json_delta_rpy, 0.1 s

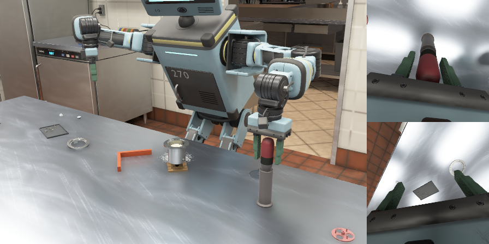R 397 -301 263, 0 0 -100, 64 77 0, 108. L 519 580 152, 1 -1 -100, 1 -100 1, 54. Base. Camera 1447 1013 630, -74 -58 -34, -61 79 -3

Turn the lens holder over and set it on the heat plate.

{"left": {"position": {"x": -0.3, "y": 0.4, "z": 5.2}}}
